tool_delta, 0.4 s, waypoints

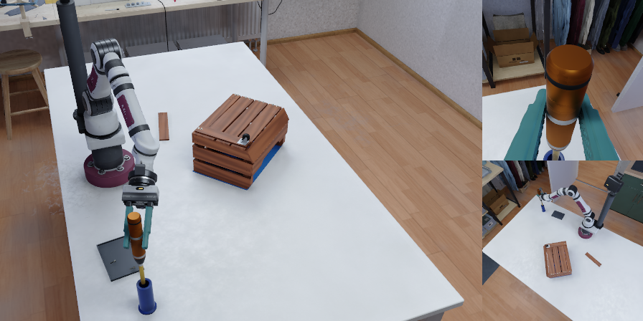R -227 887 836, -1 47 -88, -100 0 1, 31. Camera 1144, 1 61 79, 100 -2 0

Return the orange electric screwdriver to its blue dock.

R446499528500500500470
